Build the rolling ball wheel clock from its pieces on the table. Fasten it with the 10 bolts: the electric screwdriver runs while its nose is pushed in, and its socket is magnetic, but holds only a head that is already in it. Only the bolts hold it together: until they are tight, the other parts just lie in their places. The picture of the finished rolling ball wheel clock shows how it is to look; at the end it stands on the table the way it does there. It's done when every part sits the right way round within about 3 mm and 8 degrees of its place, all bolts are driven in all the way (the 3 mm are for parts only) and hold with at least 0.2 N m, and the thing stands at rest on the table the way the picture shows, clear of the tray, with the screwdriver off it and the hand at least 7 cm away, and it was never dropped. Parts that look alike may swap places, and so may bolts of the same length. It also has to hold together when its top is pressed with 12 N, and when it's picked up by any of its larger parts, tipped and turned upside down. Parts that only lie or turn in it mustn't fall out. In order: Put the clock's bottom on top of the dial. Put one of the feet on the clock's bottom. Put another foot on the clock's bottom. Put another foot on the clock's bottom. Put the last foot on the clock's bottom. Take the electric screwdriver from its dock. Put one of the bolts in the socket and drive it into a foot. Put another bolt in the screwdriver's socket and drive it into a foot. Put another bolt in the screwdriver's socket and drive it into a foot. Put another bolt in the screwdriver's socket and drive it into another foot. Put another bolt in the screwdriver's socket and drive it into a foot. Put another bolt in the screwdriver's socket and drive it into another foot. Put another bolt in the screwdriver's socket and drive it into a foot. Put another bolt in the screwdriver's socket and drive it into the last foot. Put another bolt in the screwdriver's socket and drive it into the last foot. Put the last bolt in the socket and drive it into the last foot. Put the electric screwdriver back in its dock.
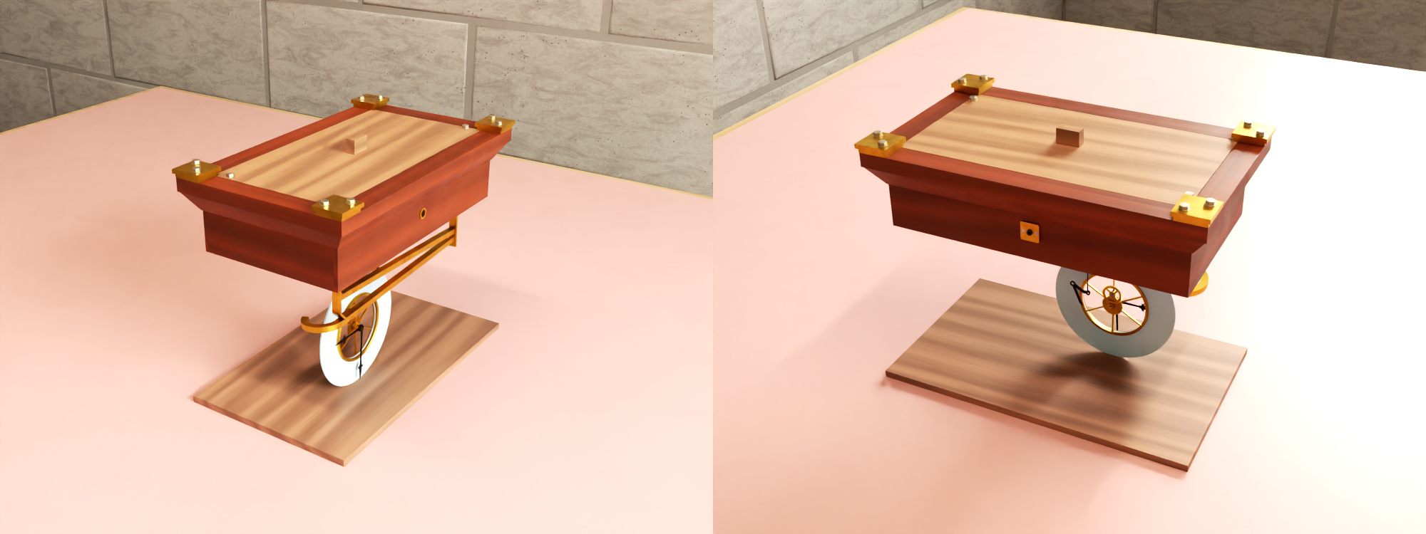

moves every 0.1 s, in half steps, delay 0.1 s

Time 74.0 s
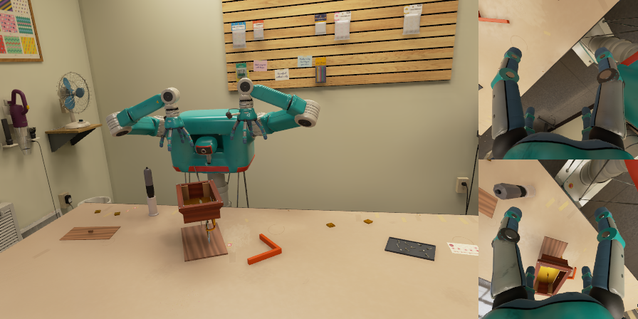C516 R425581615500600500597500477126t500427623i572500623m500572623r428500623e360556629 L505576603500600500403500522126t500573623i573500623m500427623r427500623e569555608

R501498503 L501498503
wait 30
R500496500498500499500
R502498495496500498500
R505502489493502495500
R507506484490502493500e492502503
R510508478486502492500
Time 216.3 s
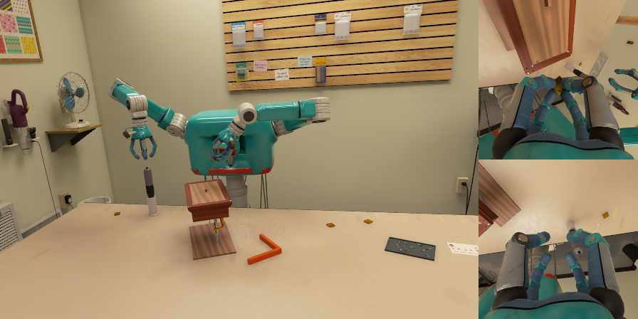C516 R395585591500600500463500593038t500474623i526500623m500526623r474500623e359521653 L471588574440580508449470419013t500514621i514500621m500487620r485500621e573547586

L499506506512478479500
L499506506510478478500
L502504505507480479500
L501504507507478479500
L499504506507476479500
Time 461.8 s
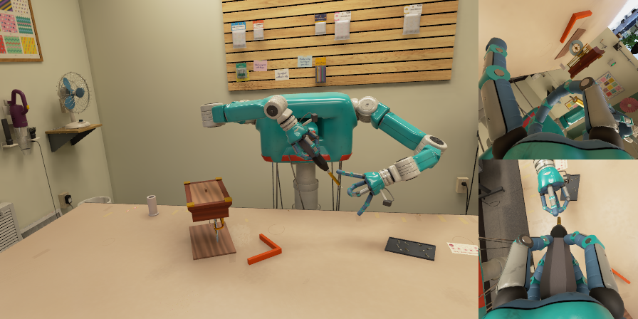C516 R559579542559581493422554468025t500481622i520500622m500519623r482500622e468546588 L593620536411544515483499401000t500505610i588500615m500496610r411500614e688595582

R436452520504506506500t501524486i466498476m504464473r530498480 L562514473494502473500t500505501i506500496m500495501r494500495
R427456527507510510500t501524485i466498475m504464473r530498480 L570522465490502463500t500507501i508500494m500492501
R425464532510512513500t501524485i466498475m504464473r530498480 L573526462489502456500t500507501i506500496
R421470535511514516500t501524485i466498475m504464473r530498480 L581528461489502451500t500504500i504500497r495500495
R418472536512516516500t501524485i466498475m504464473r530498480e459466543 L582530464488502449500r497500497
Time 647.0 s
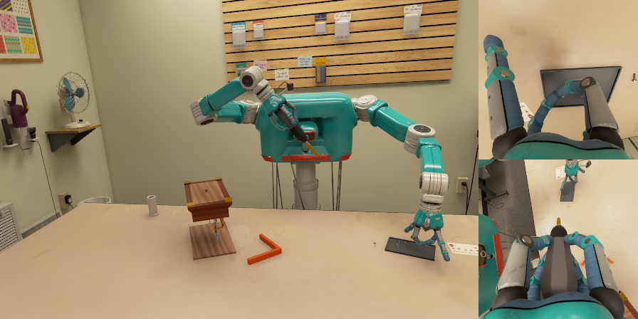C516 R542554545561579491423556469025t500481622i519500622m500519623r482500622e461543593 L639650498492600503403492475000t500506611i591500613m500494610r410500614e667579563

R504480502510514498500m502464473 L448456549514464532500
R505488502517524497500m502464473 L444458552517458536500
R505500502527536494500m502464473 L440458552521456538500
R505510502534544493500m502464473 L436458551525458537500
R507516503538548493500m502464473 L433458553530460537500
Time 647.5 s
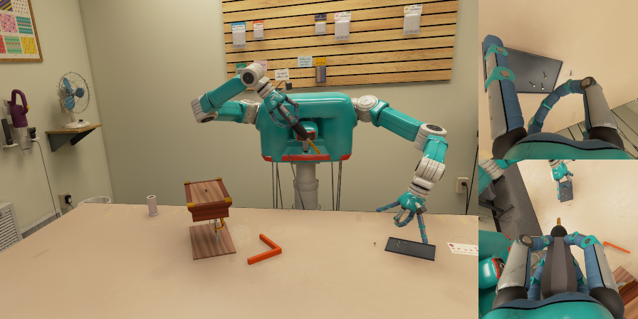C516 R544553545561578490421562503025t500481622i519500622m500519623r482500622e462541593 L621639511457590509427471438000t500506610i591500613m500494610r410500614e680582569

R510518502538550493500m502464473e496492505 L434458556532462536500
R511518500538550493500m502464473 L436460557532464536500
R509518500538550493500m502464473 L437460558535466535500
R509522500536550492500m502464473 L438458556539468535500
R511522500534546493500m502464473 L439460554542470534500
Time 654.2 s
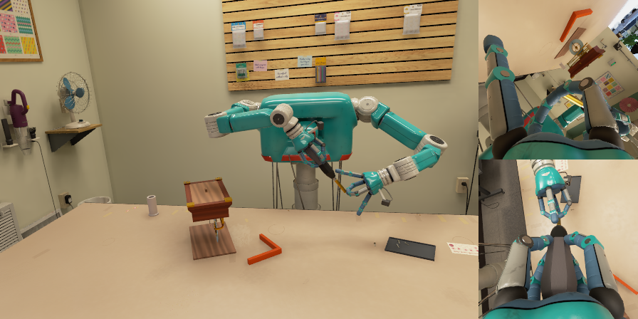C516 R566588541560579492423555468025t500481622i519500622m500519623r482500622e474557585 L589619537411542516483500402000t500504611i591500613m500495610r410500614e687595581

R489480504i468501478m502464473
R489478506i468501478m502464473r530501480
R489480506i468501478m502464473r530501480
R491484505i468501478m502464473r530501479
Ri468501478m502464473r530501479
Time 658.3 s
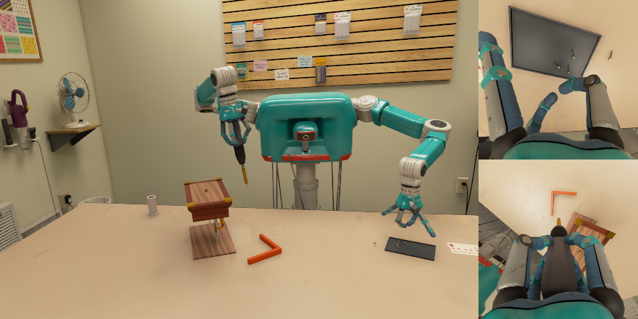C516 R490563526511599499404511526025t500481622i519500622m500519623r482500622e466532593 L637649518500600500411500454008t500511611i596500609m500489611r404500608e684579571

R443508490502512514500i468501478m501464473r530501480 L499508502
R460510496500508509500i468501478m501464473r530501480
R480508500499504506500i468501478m501464473r530501480
R492504503i468501478m501464473r530501480 L501496503
Ri468501478m501464473r530501480
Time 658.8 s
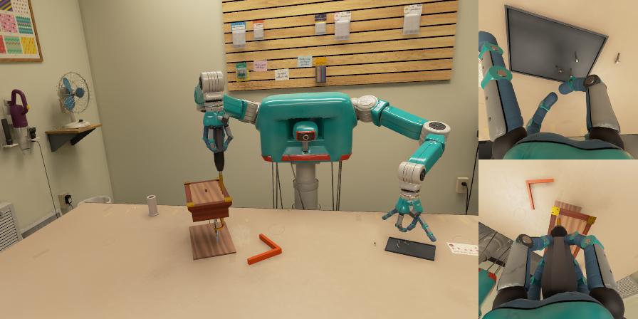C516 R478567524501600500406501534025t500481622i519500622m500519623r482500622e466533593 L637651518499600500411500454008t500511611i596500609m500489611r404500608e684579571

R501496503500502500500i468501478m501464473r530501480
Ri468501478m501464473r530501480
Ri468501478m501464473r530501480
Ri468501478m501464473r530501480
Ri468501478m501464473r530501480
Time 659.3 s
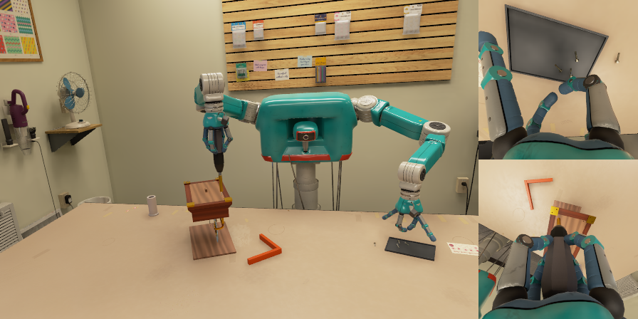C516 R478567524501600500406500535025t500481622i519500622m500519623r482500622e466533593 L637651518499600500411499454008t500511611i596500609m500489611r404500608e684579571

Ri468501478m501464473r530501480
Ri468501478m501464473r530501480
Ri468501478m501464473r530501480
Ri468501478m501464473r530501480
Ri468501478m501464473r530501480
Ri468501478m501464473r530501480
Ri468501478m501464473r530501480
Ri468501478m501464473r530501480
R503494503i468501478m501464473r530501480
R510496502i468501478m501464473r530501480
R518496499i468501478m501464473r530501480
R525498498i468501478m501464473r530501480
R527498499i468501478m501464473r530501480
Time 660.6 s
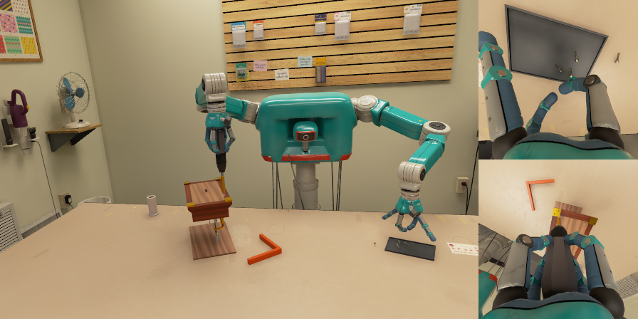C516 R481568523501600500406500535025t500481622i519500622m500519623r482500622e467533592 L637651518499600500411499454008t500511611i596500609m500489611r404500608e684579571

R520500500i468501478m501464473r530501480
R513500501i468501478m501464473r530501480
R505500502i468501478m501464473r530501480
R503498503i468501478m501464473r530501480
R501496503i468501478m501464473r530501480
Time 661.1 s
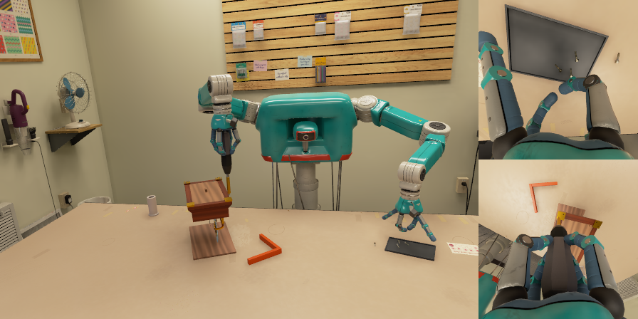C516 R484569523501600500406500535025t500481622i519500622m500519623r482500622e468533591 L637651518499600500411499454008t500511611i596500609m500489611r404500608e684579571

Ri468501478m501464473r530501480
Ri468501478m501464473r530501480
Ri468501478m501464473r530501480
Ri468501478m501464473r530501480
Ri468501478m501464473r530501480
Ri468501478m501464473r530501480
Ri468501478m501464473r530501480
Ri468501478m501464473r530501480
Ri468501478m501464473r530501480
R501496503i468501478m501464473r530501480
R501498503i468501478m501464473r530501480
R499500502i468501478m501464473r530501480
R499498502i468501478m501464473r530501480
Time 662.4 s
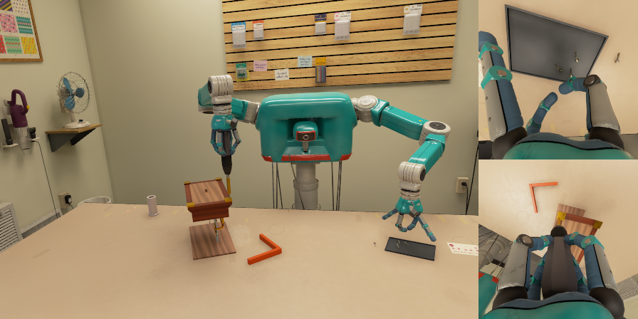C516 R484570523501600500406500535025t500481622i519500622m500519623r482500622e468534591 L637651518499600500411499454008t500511611i596500609m500489611r404500608e684579571

R501500503i468501478m501464473r530501480
Ri468501478m501464473r530501480
Ri468501478m501464473r530501480
Ri468501478m501464473r530501480
R499498502i468501478m501464473r530501480
Ri468501478m501464473r530501480
Ri468501478m501464473r530501480
Ri468501478m501464473r530501480
Ri468501478m501464473r530501480
Ri468501478m501464473r530501480
Ri468501478m501464473r530501480
Ri468501478m501464473r530501480
Ri468501478m501464473r530501480
Ri468501478m501464473r530501480
Ri468501478m501464473r530501480
Ri468501478m501464473r530501480
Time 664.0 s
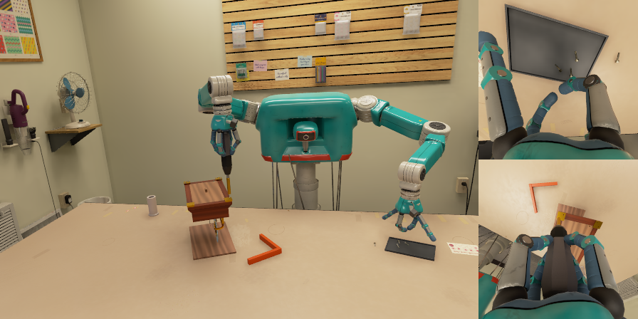C516 R484570523501600500406501535025t500481622i519500622m500519623r482500622e468534591 L637651518499600500411499454008t500511611i596500609m500489611r404500608e684579571

Ri468501478m501464473r530501480
Ri468501478m501464473r530501480
Ri468501478m501464473r530501480
Ri468501478m501464473r530501480
Ri468501478m501464473r530501480
Ri468501478m501464473r530501480
Ri468501478m501464473r530501480
R501496498i468501478m501464473r530501480
R502496495i468501478m501464473r530501480
Ri468501478m501464473r530501480
Ri468501478m501464473r530501480
R501494507i468501478m501464473r530501480
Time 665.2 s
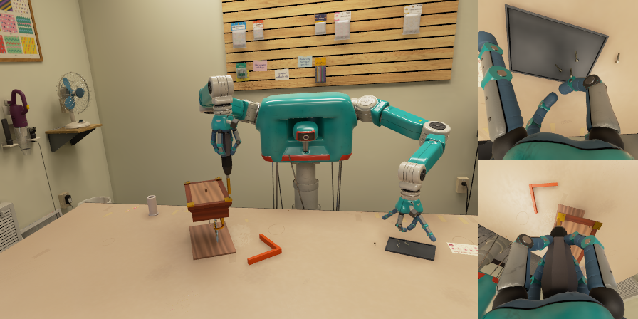C516 R484570522500600501406500535025t500481622i519500622m500519623r483500622e470534590 L637651518499600500411499454008t500511611i596500609m500489611r404500608e684579571

R501494512i468501478m501464473r530501480
R501494512i468501478m501464473r530501480
Ri468501478m501464473r530501480
R500496500i468501478m501464473r530501480
R497496497i468501478m501464473r530501480
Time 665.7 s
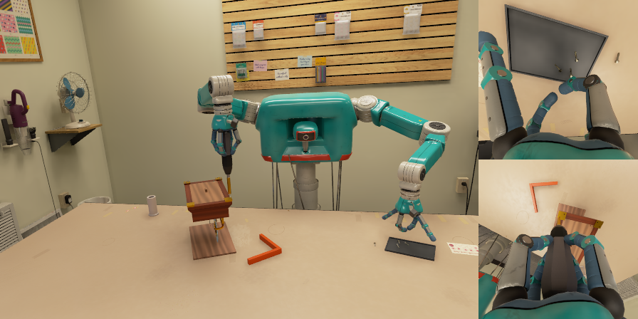C516 R485570523501600500406501535025t500481622i519500622m500519623r482500622e468534591 L637651518499600500411499454008t500511611i596500609m500489611r404500608e684579571

Ri468501478m501464473r530501480
R500498500i468501478m501464473r530501480
Ri468501478m501464473r530501480
Ri468501478m501464473r530501480
Ri468501478m501464473r530501480
Ri468501478m501464473r530501480
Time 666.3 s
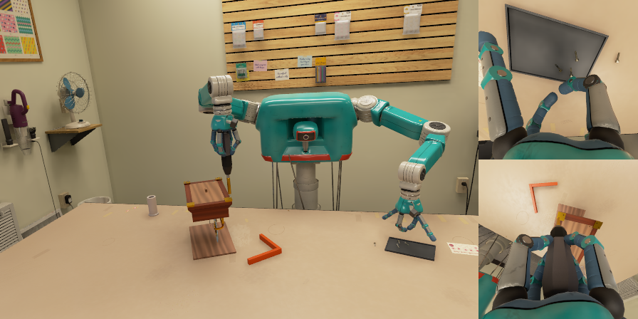C516 R484570523501600500406500535025t500481622i519500622m500519623r483500622e469534591 L637651518499600500411499454008t500511611i596500609m500489611r404500608e684579571

Ri468501478m501464474r530501481
Ri468501478m501464474r530501481
Ri468501477m501464473r530501480
Ri468501477m501464473r530501480
Ri468501478m501464474r530501481
Ri468501478m501464474r530501481
Ri468501478m501464474r530501481
Ri468501477m501464473r530501480
Ri468501477m501464473r530501480
Ri468501478m501464474r530501481
R497496501i468501478m501464474r530501481
R493496501i468501478m501464474r530501481
Ri468501477m501464473r530501480
Ri468501477m501464473r530501480
R506496501i468501477m501464473r530501480
R511496500i468501478m501464474r530501481
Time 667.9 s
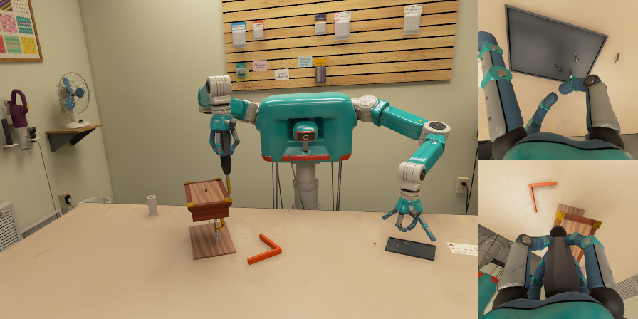C516 R483570522501600500406501535025t500481622i519500622m500519623r483500622e469534591 L637651518499600500411499454008t500511611i596500609m500489611r404500608e684579571

R511496500i468501478m501464474r530501481
Ri468501478m501464474r530501481
R497496507i468501478m501464474r530501481
R493496512i468501478m501464474r530501481
R494496508i468501477m501464473r530501480
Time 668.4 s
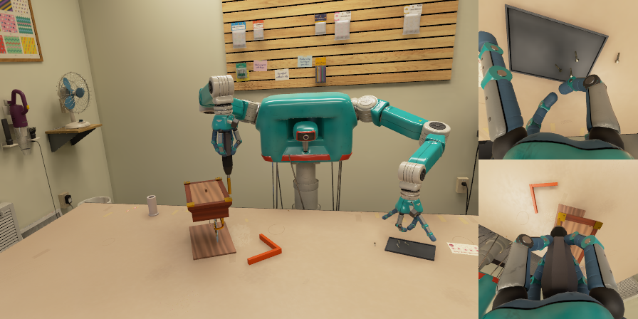C516 R484570523500600500406500535025t500481622i519500622m500519623r483500622e468534592 L637651518499600500411499454008t500511611i596500609m500489611r404500608e684579571

Ri468501477m501464473r530501480
R500496496i468501477m501464473r530501480
R500496491i468501477m501464473r530501480
R501496494i468501477m501464473r530501480
Ri468501477m501464473r530501480
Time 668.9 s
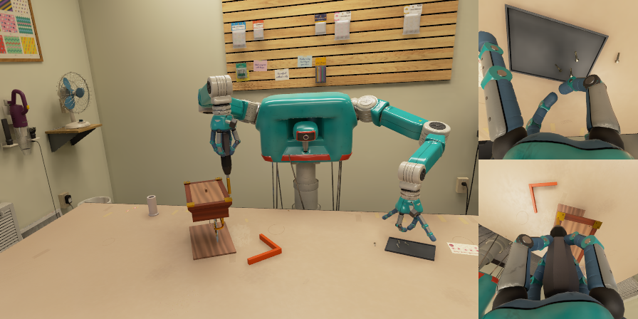C516 R484570522501600500406501535025t500481622i519500622m500519623r483500622e470534591 L637651518499600500411499454008t500511611i596500609m500489611r404500608e684579571

R502496505i468501478m501464474r530501481
R503496508i468501478m501464474r530501481
R501496507i468501478m501464474r530501481
Ri468501477m501464473r530501480
Ri468501477m501464473r530501480
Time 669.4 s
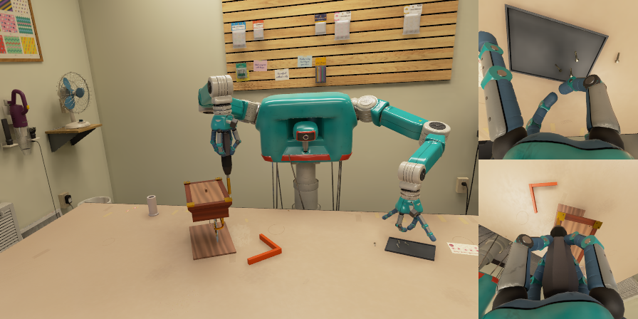C516 R484570523501600500406500535025t500481622i519500622m500519623r483500622e468534591 L637651518499600500411499454008t500511611i596500609m500489611r404500608e684579571

Ri468501477m501464473r530501480
Ri468501477m501464473r530501480
Ri468501477m501464473r530501480
Ri468501477m501464473r530501480
Ri468501477m501464473r530501480
Ri468501477m501464473r530501480
Ri468501477m501464473r530501480
Ri468501477m501464473r530501480
Ri468501477m501464473r530501480
Ri468501477m501464473r530501480
Ri468501477m501464473r530501480
Ri468501477m501464473r530501480
Ri468501477m501464473r530501480
R502496501i468501477m501464473r530501480
R504496500i468501477m501464473r530501480
R506496501i468501477m501464473r530501480
Ri468501477m501464473r530501480
R498496504i468501477m501464473r530501480
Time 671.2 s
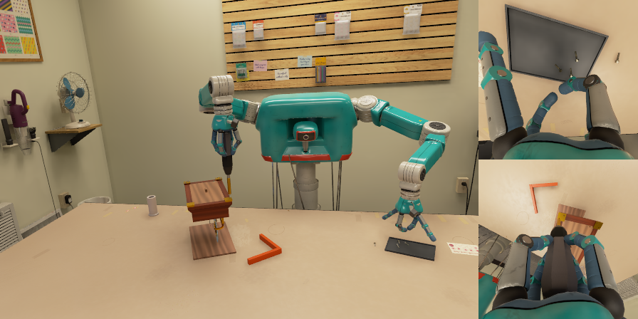C516 R485570522500600500406500535025t500481622i519500622m500519623r483500622e469534591 L637651518499600500411499454008t500511611i596500609m500489611r404500608e684579571

R494496508i468501477m501464473r530501480
R493496510i468501477m501464473r530501480
Ri468501477m501464473r530501480
R500496500i468501477m501464473r530501480
R501496494i468501477m501464473r530501480
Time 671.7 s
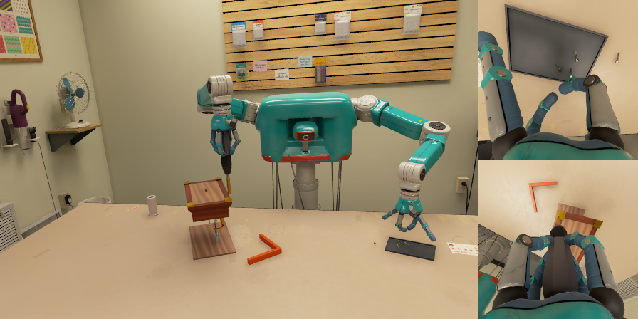C516 R484570523501600500406501535025t500481622i519500622m500519623r482500622e468534592 L637651518499600500411499454008t500511611i596500609m500489611r404500608e684579571

R501496492i468501477m501464473r530501480
Ri468501477m501464473r530501480
R501496503i468501478m501464474r530501481
R505496509i468501477m501464473r530501481
R507496510i468501477m501464473r530501481
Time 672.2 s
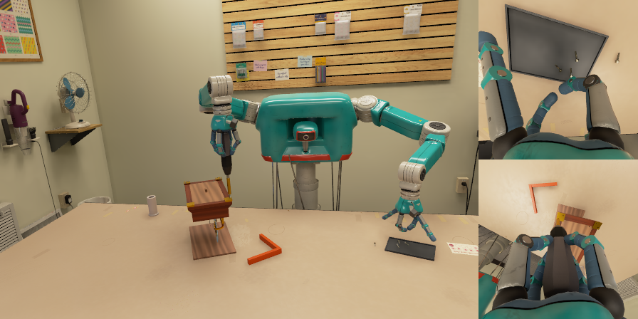C516 R484570522501600500406500535025t500481622i519500622m500519623r483500622e469534591 L637651518499600500411499454008t500511611i596500609m500489611r404500608e684579571

Ri468501477m501464473r530501480
Ri468501477m501464473r530501480
R497496501i468501477m501464473r530501480
R496498500i468501477m501464473r530501480
R497496501i468501477m501464473r530501480
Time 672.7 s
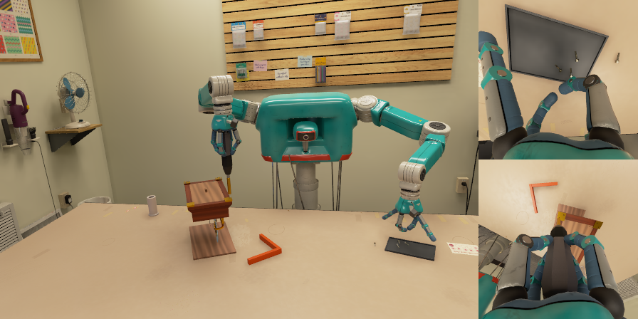C516 R484570523501600500406500535025t500481622i519500622m500519623r482500622e468534591 L637651518499600500411499454008t500511611i596500609m500489611r404500608e684579571

Ri468501477m501464473r530501480
Ri468501477m501464473r530501480
Ri468501477m501464473r530501480
Ri468501477m501464473r530501480
Ri468501477m501464473r530501480
Ri468501477m501464473r530501480e499510497
Ri468501477m501464473r530501480
Ri468501477m501464473r530501480
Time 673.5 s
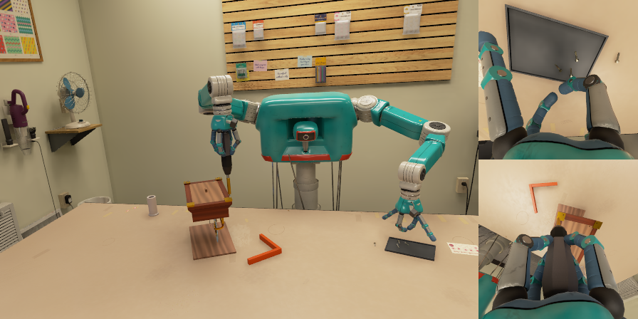C516 R484570523501600500406501535025t500481622i519500622m500519623r482500622e468535591 L637650518499600500411499454008t500511611i596500609m500489611r404500608e684579571

Ri468501477m501464473r530501480
Ri468501477m501464473r530501480
Ri468501477m501464473r530501480
Ri468501477m501464473r530501480
Ri468501477m501464473r530501480
Ri468501477m501464473r530501480
Ri468501477m501464473r530501480
Ri468501477m501464473r530501480
Ri468501477m501464473r530501480
R500492504i468501477m501464473r530501480
R498488505i468501477m501464473r530501480
R493484506i468501477m501464473r530501480
R486482507i468501477m501464473r530501480
R479484508i468501477m501464473r530501480
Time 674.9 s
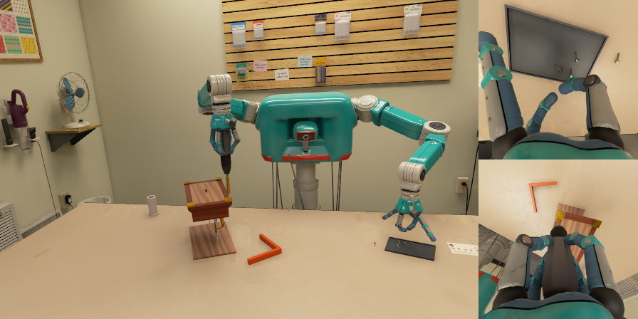C516 R483568523501600500406500535025t500481622i519500622m500519623r482500622e468534591 L637651518499600500411499454008t500511611i596500609m500489611r404500608e684579571

R477488507i468501477m501464473r530501480
R480492506i468501477m501464473r530501480
R487494505i468501477m501464473r530501480
R494494504i468501477m501464473r530501480
Ri468501477m501464473r530501480
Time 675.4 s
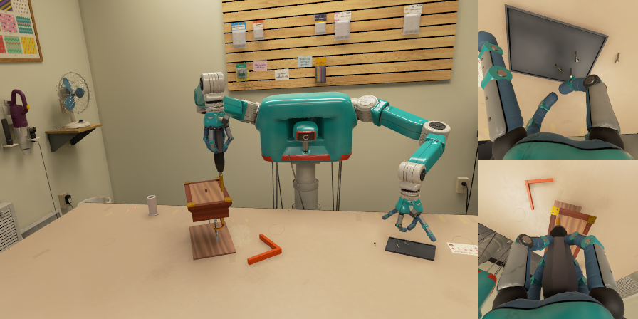C516 R478567524501600500406501535025t500481622i519500622m500519623r482500622e466534593 L637651518499600500411499454008t500511611i596500609m500489611r404500608e684579571

Ri468501477m501464473r530501480
Ri468501477m501464473r530501480
Ri468501477m501464473r530501480
Ri468501477m501464473r530501480
Ri468501477m501464473r530501480
Ri468501477m501464473r530501480
Ri468501477m501464473r530501480
Ri468501477m501464473r530501480
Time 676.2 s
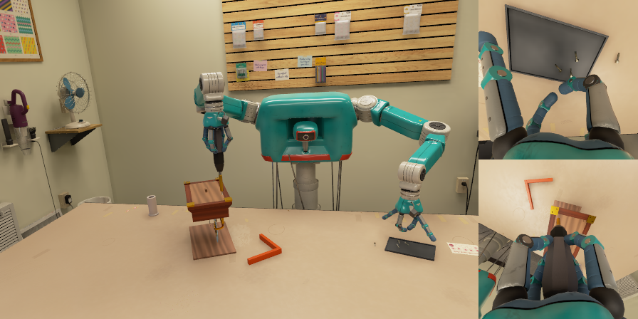C516 R478567524501600500406500535025t500481622i519500622m500519623r482500622e466534593 L637651518499600500411499454008t500511611i596500609m500489611r404500608e684579571

Ri468501477m501464473r530501480
Ri468501477m501464473r530501480
Ri468501477m501464473r530501480
R505494502i468501477m501464473r530501480
R512496499i468501477m501464473r530501480
R519498495i468501477m501464473r530501480
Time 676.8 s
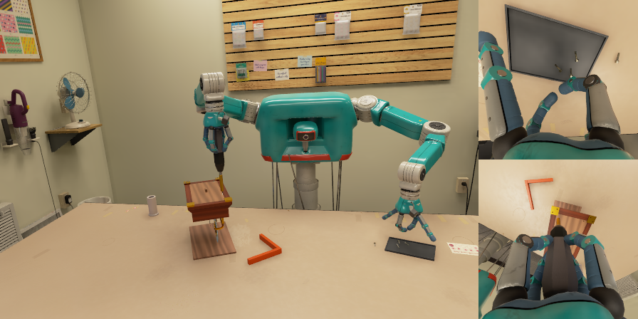C516 R479567524501600500406501535025t500481622i519500622m500519623r482500622e467534592 L637651518499600500411499454008t500511611i596500609m500489611r404500608e684579571

R525500493i468501477m501464473r530501480
R521500496i468501477m501464473r530501480
R516502498i468501477m501464473r530501480
R509502500i468501477m501464473r530501480
R504500502i468501477m501464473r530501480
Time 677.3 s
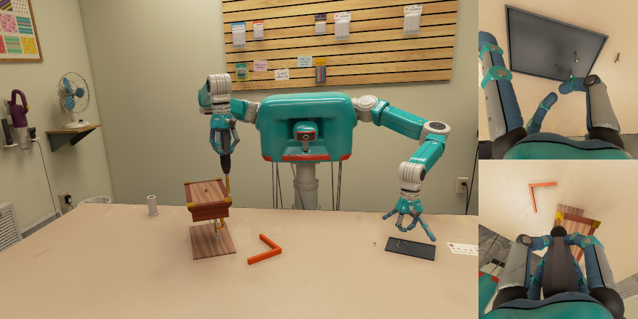C516 R484569522501600500406500535025t500481622i519500622m500519623r482500622e469535590 L637651518499600500411499454008t500511611i596500609m500489611r404500608e684579571

Ri468501477m501464473r530501480
Ri468501477m501464473r530501480
Ri468501477m501464473r530501480
Ri468501477m501464473r530501480
Ri468501477m501464473r530501480
Ri468501477m501464473r530501480
Ri468501477m501464473r530501480
Ri468501477m501464473r530501480
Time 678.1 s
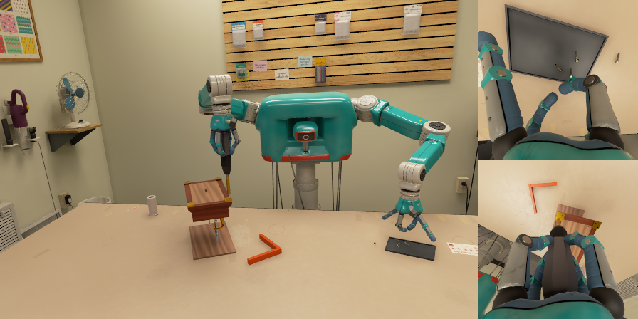C516 R484569522501600500406500535025t500481622i519500622m500519623r482500622e469535590 L637651518499600500411499454008t500511611i596500609m500489611r404500608e684579571

Ri468501477m501464473r530501480
Ri468501477m501464473r530501480
R503496503i468501477m501464473r530501480
R502498505i468501477m501464473r530501480
Ri468501477m501464473r530501480
R501498503i468501477m501464473r530501480
R501498503i468501477m501464473r530501480
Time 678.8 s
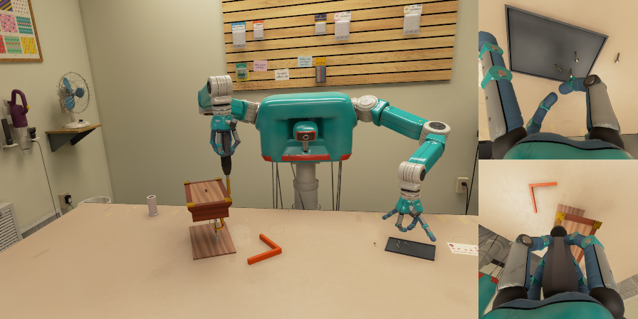C516 R484570522501600500406501535025t500481622i519500622m500519623r482500622e468535591 L637651518499600500411499454008t500511611i596500609m500489611r404500608e684579571

R501500503i468501477m501464473r530501480
Ri468501477m501464473r530501480
R501498503i468501477m501464473r530501480
R501498503i468501477m501464473r530501480
R501500503i468501477m501464473r530501480
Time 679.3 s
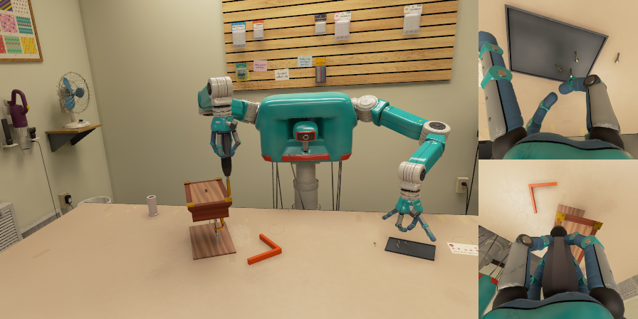C516 R484571522501600500406500535025t500481622i519500622m500519623r482500622e468536591 L637651518499600500411499454008t500511611i596500609m500489611r404500608e684579571

Ri468501477m501464473r530501480
R500498504i468501477m501464473r530501480
Ri468501477m501464473r530501480
R501496503i468501477m501464473r530501480
Ri468501477m501464473r530501480
Ri468501477m501464473r530501480
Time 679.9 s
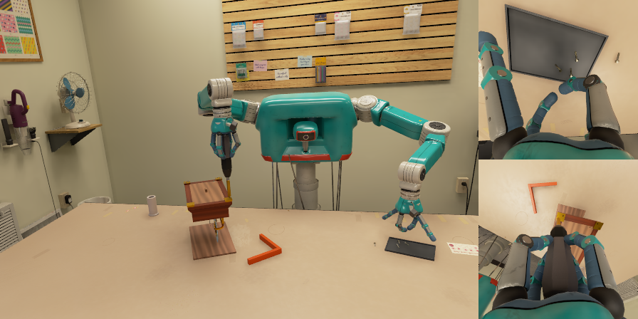C516 R484572522501600500406501535025t500481622i519500622m500519623r482500622e468536591 L637651518499600500411499454008t500511611i596500609m500489611r404500608e684579571

Ri468501477m501464473r530501480
Ri468501477m501464473r530501480
Ri468501477m501464473r530501480
Ri468501477m501464473r530501480
Ri468501477m501464473r530501480
Ri468501477m501464473r530501480
Ri468501477m501464473r530501480
Ri468501477m501464473r530501480
Ri468501477m501464473r530501480
Ri468501477m501464473r530501480
Ri468501477m501464473r530501480
R501500503i468501477m501464473r530501480
R501502503i468501477m501464473r530501480
R499504502i468501477m501464473r530501480
R499504502i468501477m501464473r530501480
Ri468501477m501464473r530501480
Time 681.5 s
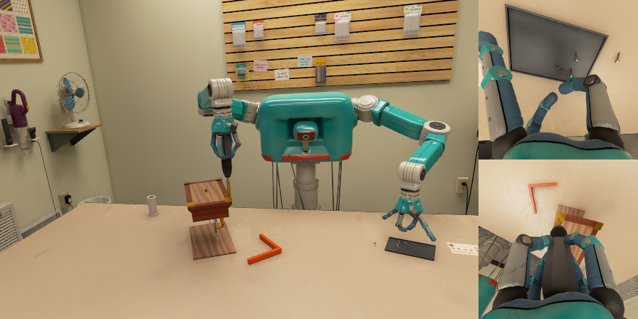C516 R484572522500600500406500535025t500481622i519500622m500519623r482500622e468536591 L637651518499600500411499454008t500511611i596500609m500489611r404500608e684579571

Ri468501477m501464473r530501480
Ri468501477m501464473r530501480
Ri468501477m501464473r530501480
Ri468501477m501464473r530501480
R499504502i468501477m501464473r530501480
Ri468501477m501464473r530501480
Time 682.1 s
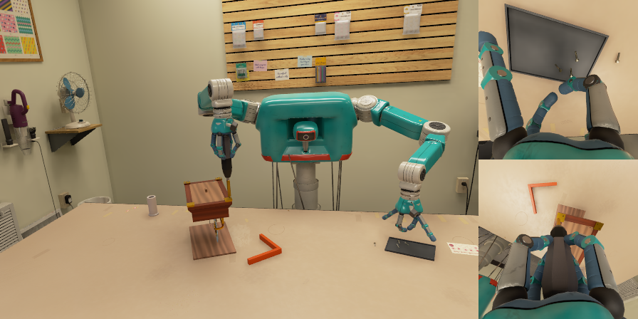C516 R484572522501600500406501535025t500481622i519500622m500519623r482500622e467536591 L637651518499600500411499454008t500511611i596500609m500489611r404500608e684579571

Ri468501478m501464474r530501481
Ri468501478m501464474r530501481
Ri468501478m501464473r530501480
R499504502i468501478m501464473r530501480
Ri468501478m501464473r530501480
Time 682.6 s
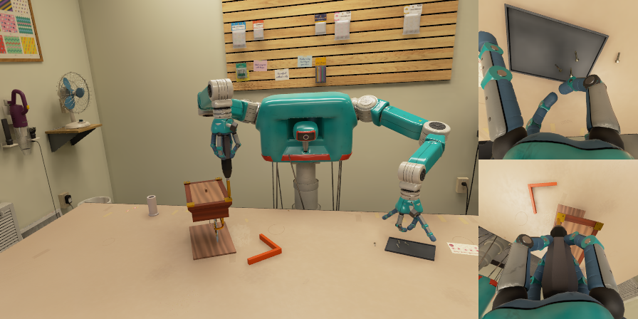C516 R484573522501600500406501535025t500481622i519500622m500519623r482500622e467537591 L637651518499600500411499454008t500511611i596500609m500489611r404500608e684579571

Ri468501477m501464473r530501480
Ri468501477m501464473r530501480
R501504503i468501478m501464473r530501480
Ri468501478m501464473r530501480
R500504500i468501478m501464473r530501480
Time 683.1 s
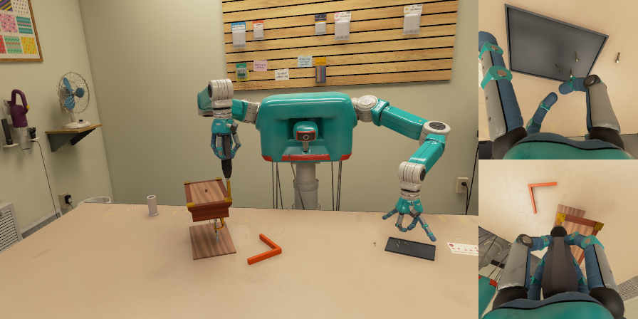C516 R484573523500600500406501535025t500481622i519500622m500519623r482500622e467537591 L637651518499600500411499454008t500511611i596500609m500489611r404500608e684579571

Ri468501478m501464473r530501480
Ri468501478m501464473r530501480
Ri468501478m501464474r530501481
R499504502i468501478m501464473r530501480
Ri468501478m501464473r530501480
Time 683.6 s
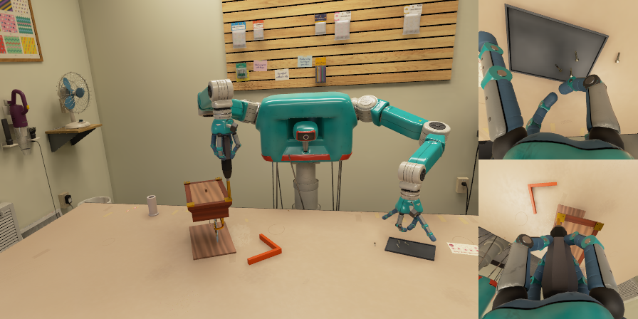C516 R484573522500600500406501535025t500481622i519500622m500519623r482500622e467537591 L637651518499600500411499454008t500511611i596500609m500489611r404500608e684579571

Ri468501478m501464473r530501480
Ri468501478m501464473r530501480
Ri468501478m501464473r530501480 L498500499
R499504502i468501478m501464473r530501480 L499510493
Ri468501478m501464473r530501480 L497520488500498500500
